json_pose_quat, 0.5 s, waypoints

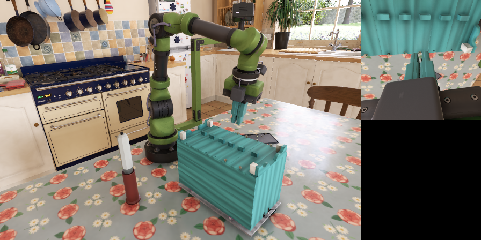R 335 66 248, -18 6 -98, -93 -32 15, 6. Camera 718 -415 500, -75 53 -39, 59 80 -5
{"arm": {"position": [0.335, 0.066, 0.248], "rotation": [0.028, 0.808, -0.582, -0.091], "gripper": 0.006}}

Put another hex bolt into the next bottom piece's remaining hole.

{"arm": {"position": [0.366, -0.080, 0.244], "rotation": [-0.175, 0.723, -0.631, -0.221], "gripper": 0.000}}
